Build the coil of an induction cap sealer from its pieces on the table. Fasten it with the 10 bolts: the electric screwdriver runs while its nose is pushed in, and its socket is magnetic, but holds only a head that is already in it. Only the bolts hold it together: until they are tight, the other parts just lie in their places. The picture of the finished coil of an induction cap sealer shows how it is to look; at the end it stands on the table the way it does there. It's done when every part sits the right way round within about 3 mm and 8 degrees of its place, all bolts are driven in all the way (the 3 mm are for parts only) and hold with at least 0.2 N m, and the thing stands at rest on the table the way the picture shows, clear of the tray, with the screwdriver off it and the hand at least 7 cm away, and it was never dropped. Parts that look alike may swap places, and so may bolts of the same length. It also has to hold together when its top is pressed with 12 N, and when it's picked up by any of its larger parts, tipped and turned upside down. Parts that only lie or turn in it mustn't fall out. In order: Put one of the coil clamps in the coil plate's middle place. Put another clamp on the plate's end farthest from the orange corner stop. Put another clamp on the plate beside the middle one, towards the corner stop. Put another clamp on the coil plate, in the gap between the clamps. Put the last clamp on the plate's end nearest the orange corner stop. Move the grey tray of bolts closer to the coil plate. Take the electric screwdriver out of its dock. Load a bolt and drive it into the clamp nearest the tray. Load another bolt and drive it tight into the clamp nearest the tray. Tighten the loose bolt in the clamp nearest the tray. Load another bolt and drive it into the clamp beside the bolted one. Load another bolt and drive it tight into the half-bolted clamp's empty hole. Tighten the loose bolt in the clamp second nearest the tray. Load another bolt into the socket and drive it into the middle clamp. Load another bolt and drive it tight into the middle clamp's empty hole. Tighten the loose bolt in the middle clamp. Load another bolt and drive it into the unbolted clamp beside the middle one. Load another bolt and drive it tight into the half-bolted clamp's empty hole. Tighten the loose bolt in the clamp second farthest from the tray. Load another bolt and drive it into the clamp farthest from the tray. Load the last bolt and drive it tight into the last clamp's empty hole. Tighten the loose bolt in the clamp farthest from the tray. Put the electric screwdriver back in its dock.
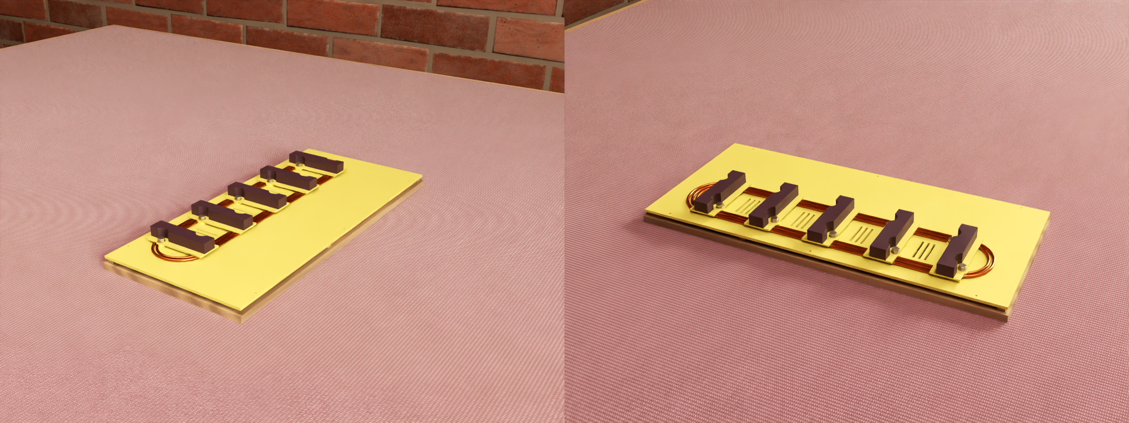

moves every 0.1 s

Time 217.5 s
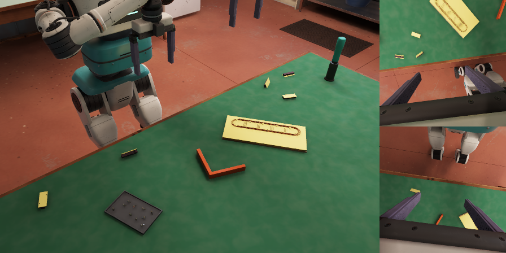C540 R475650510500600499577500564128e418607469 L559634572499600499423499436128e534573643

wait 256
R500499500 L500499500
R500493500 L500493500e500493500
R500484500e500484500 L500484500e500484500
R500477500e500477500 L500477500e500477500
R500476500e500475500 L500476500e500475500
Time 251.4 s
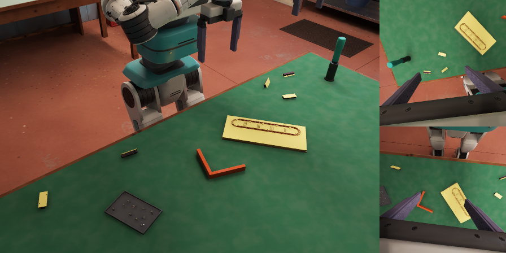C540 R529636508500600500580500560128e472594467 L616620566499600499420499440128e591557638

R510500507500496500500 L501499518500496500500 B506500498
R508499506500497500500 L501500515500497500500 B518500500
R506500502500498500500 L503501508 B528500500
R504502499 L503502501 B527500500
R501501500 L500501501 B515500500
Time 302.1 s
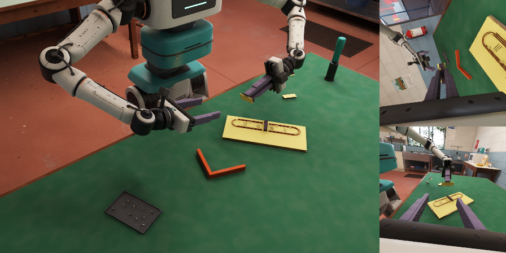C540 R522670479574528561563505422080e409624466 L559677501427533440537593506012e616627611

R487492489509506520460 L535524499508508466500e509456477
R496486496516509522500 L536523500508510466500
R503483500521512524467 L536523501509512466500
R505483503523514524500 L537523502510514467500
R505482504523515524500 L538522502512515468500
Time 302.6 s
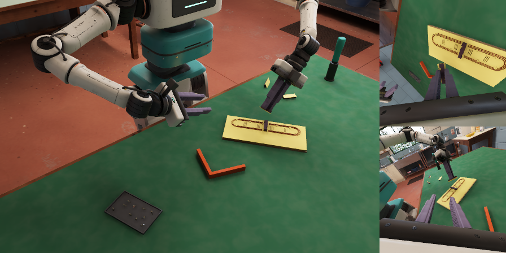C540 R520664476570540559540546421040e406616466 L577688501449576459582557505012e618607596

R505482504523515524500 L538520503513516469500e488470455
R505481504523516524500e501489498 L538519503514516471500
R505481505523516523500 L536520503514515475500e483487457
R505482504522516522500 L533521502513514479500
R504487504519515520500 L528523501510510485500
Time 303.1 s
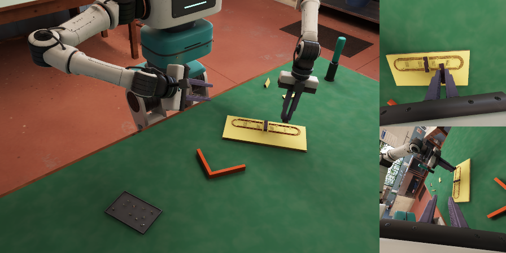C540 R523654478567547557484584449032e407611465 L599700503492599494598507484012e610597573

R503487502515512516500 L523520499506507491500
R502491502511508511500 L516517501503503496500
R502494502507505507500 L510512501501501498500
L505506500
hold
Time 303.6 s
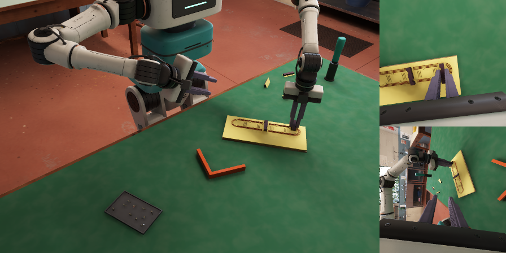C540 R524650479566550556462586468032e408610464 L608708503501600500597499478012e608602568

R500500500500500500500
hold
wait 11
L500502500
L500503499e501507501
Re500497500 L500505499
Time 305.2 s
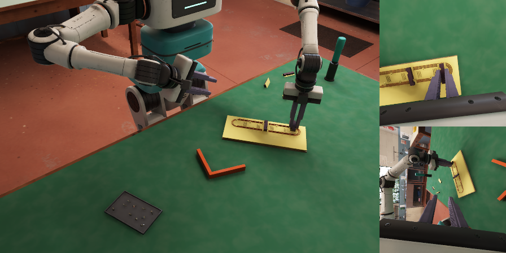C540 R524650479566550556462586468032e408610464 L607708503501600500597499478012e608603568

L501506500500499500500e501509502
Re500498500 L500507500
L500507501e500506501
L501504499
L500506501
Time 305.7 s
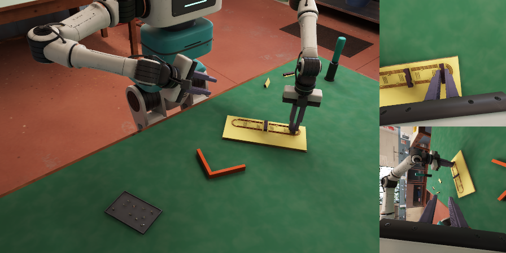C540 R524649479566550556462586468032e408608464 L608712503501600500598499479012e608607568

L500503499
hold
hold
hold
hold
hold
L500500500
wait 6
L500500500500500500518
hold
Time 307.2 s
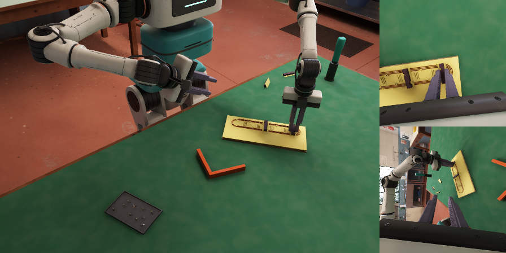C540 R524650479566550556462586468032e408608464 L608713503501600500598499479012e608607567

hold
hold
hold
R502502502 L500497501
R506505505 L499491502
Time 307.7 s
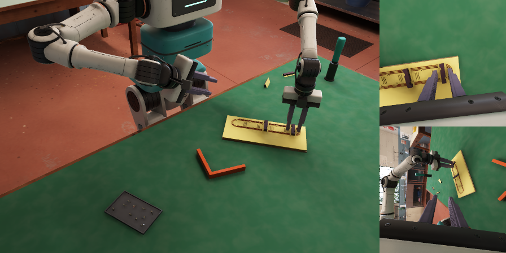C540 R524650480566550556462586468032e408609464 L608712503501600500598499479030e608607568

R513510510 L499485507500502500500
R519515515 L498480514500506500540
R526519521 L497480524500512500540
R531522524 L496482534500518501540
R530522525 L497488542501524501540
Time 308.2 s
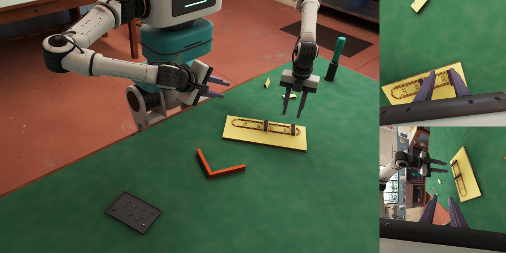C540 R537660490565550557461586468032e418613460 L606702515501600499591499458054e613599579

R526518521 L496495547501529500537
R518513515 L495500549501531500500e512501545
R511508509 L495500549501532501500
R506504505 L495500550501532501500e506507550
L495500551501531500500
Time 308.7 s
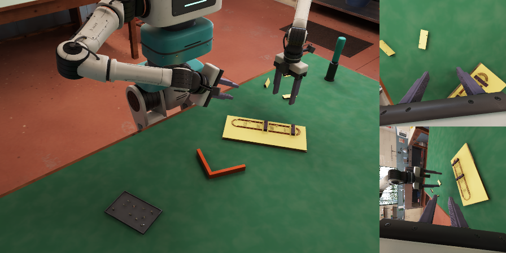C540 R545665497565550556461586468032e427616457 L603701542500600499551499414080e619598604

L495499551501531500500e498512555
Re500497500 L496498551501532500500
L495499551501532500500e489510557
Re501497500 L495499551501532500500
L494501552501530501500e477514559
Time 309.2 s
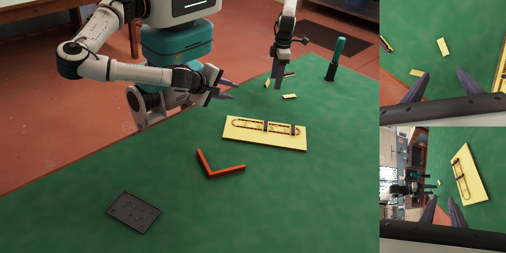C540 R545665497565550556461586468032e427616457 L600701567500600499499499400080e613603636

L495501549501528500500
L494507546501524500500e471511547
L495509538501518500500
L496510528501511500500
L497509517e490499511
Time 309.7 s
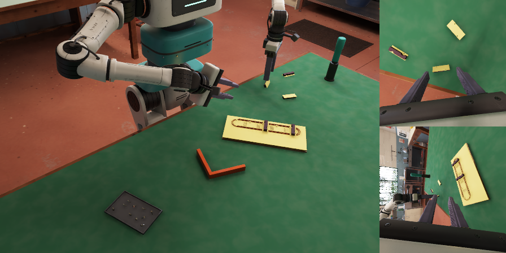C540 R545665497566550556461586468032e427616457 L597704590500600499460499408080e598608660

L499505508501501500500
hold
hold
L500500500
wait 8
L500503500
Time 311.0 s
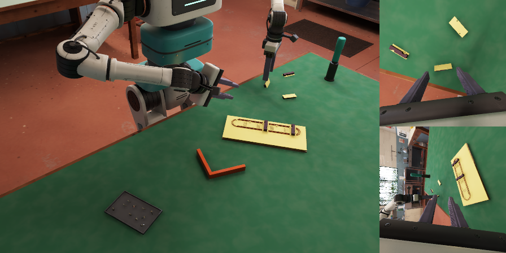C540 R545665496566550556461586468032e427615457 L597705591500600499460499409080e598607661

L500506499
L500510499
L500513499
L500515500
L500516501
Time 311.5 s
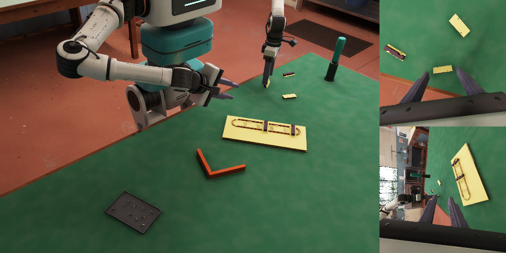C540 R545665496566550556461586468032e427615457 L597711591500600500460499409080e601607657

L500514500
L501510499500500500460
L501506499500500500460
L500503499499500500460
L500501500
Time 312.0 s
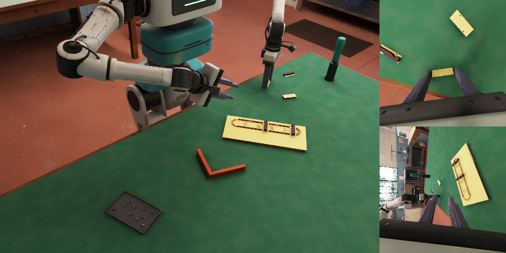C540 R545665496566550556461586468032e427615457 L597716591500600499460499409059e603607654

L500500500500500500460
L500501500500500500490
L500501500500500500490
L500501500500500500490
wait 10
L500500500
L500497500
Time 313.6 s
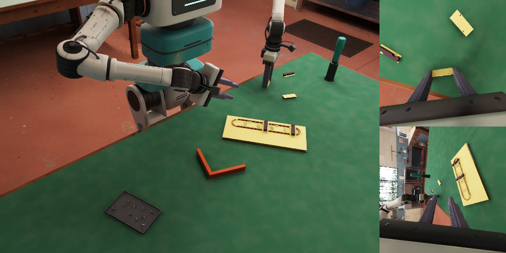C540 R545665496566550556461586468032e427615457 L597716591500600499460499408059e603607654

L500493499
L499487496499499501500
L496481492499498502500
L492478484497495504500
L487477475496491506500
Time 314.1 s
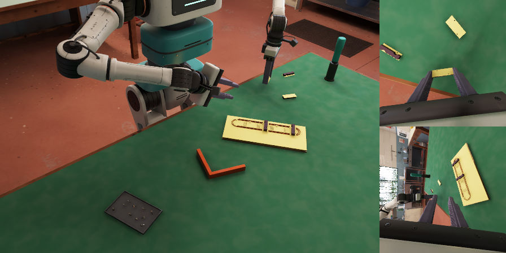C540 R545665496566550556461586468032e427615457 L595708587497600496463495407059e601606656

L483478465494488509500
L480480458493486512500
L479481454493485513500
L479481453493485514500
L478480454494486514500
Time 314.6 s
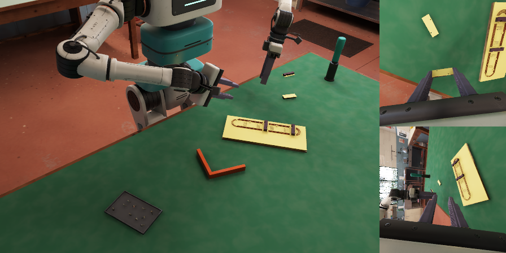C540 R545665496566550556461586468032e427615457 L585697564479596482491480402059e608605646

L478480454494486515500
L479481455494486515500
L480480455495486516500
L480480456496486516500
L480480456497487516500
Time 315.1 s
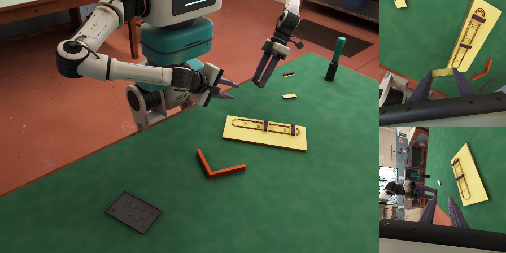C540 R545665496566550556461586467032e427615457 L574685539459585466524474407059e615604632

L479480456497488517500
L479480455497488517500
L478480456498488518500
L477479458499489518500
L477483461499490517500
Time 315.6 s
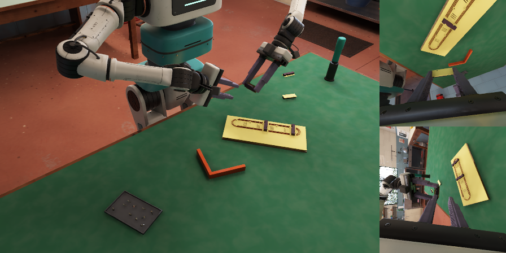C540 R545665496566550556461586467032e427615457 L562674515443567453551484416059e618606617

L478488465499491516500
L479492472500493514500
L481495480500494512500
L485497487499496509500
L491499492500497506500
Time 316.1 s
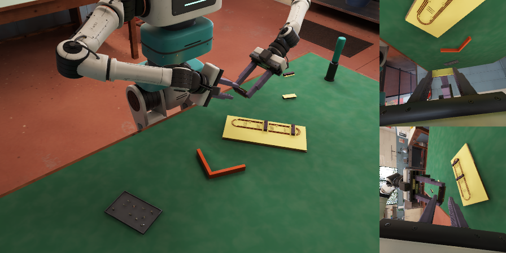C540 R545665496566550556461586468032e427615457 L551670501435552445564498423059e618613607

L496500496
hold
hold
hold
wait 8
R502501501
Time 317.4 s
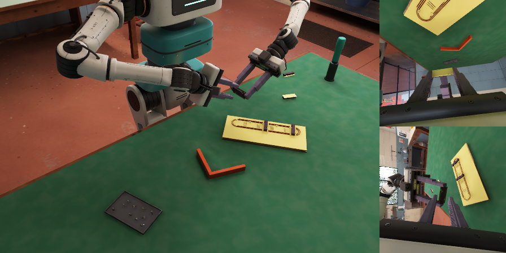C540 R545665496566550556461586468032e427615457 L550670500434551444565500424059e618614606

R504503502
R506504503500501500500
R507505504
R508506506
R509506506499501500500
